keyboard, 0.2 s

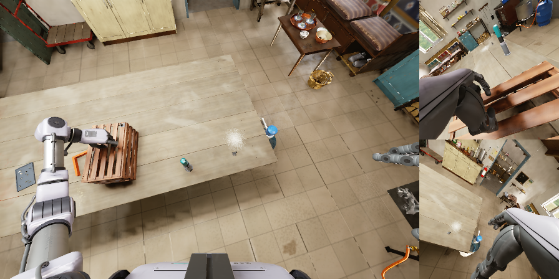R 313 240 2, 0 100 1, 0 -1 100, 96, tips 15 -12 123, 26 105 124, 5 106 125, -16 106 122, -40 102 103. L -519 695 231, -1 100 -4, -96 -2 -28, 14, tips 16 -26 108, 23 -66 110, 5 -44 74, -11 -40 65, -27 -38 59. Base. Head 0 69. Camera 869, 0 93 36, 100 0 0

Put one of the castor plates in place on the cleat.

L> r3
